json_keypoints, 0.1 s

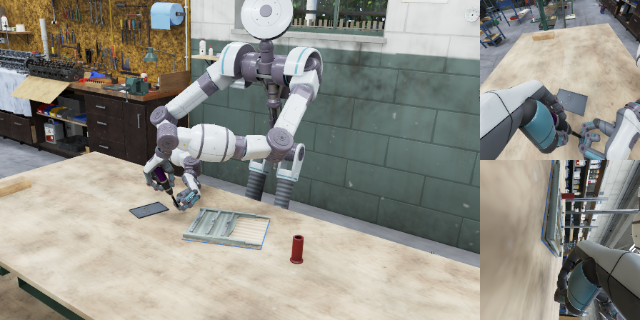R 677 -53 798, 84 -14 -53, 27 95 18, 0, tips 25 50 133, 28 65 135, 9 55 83. L 727 -71 923, -38 15 -91, -38 87 30, 23, tips 19 -30 153, 33 -72 154, 7 -74 154. Base. Camera 1921 1086 1608, -79 -52 -33, -56 83 3
{"right": {"points": [576.0, -36.8, 861.4, 673.9, -62.6, 796.2, 679.2, -43.7, 799.8], "thumb": [24.5, 49.9, 133.0], "index": [27.8, 65.4, 135.0], "middle": [9.0, 54.9, 83.2]}, "left": {"points": [772.9, -89.3, 1032.0, 718.9, -52.6, 929.1, 735.2, -90.0, 916.1], "thumb": [19.4, -29.8, 152.6], "index": [32.9, -72.1, 154.0], "middle": [7.1, -74.2, 153.8]}, "base": [0.0, 0.0, 0.000]}

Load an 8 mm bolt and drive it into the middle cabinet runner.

{"right": {"points": [575.6, -36.8, 862.1, 673.5, -62.6, 797.0, 678.8, -43.6, 800.5], "thumb": [24.6, 53.9, 130.0], "index": [28.0, 63.4, 134.1], "middle": [8.9, 54.4, 85.8]}, "left": {"points": [774.4, -89.2, 1031.2, 719.4, -60.2, 927.6, 733.9, -82.3, 917.6], "thumb": [23.9, -64.9, 140.6], "index": [29.8, -52.9, 145.8], "middle": [7.2, -56.3, 145.5]}, "base": [0.0, -0.1, 0.000]}
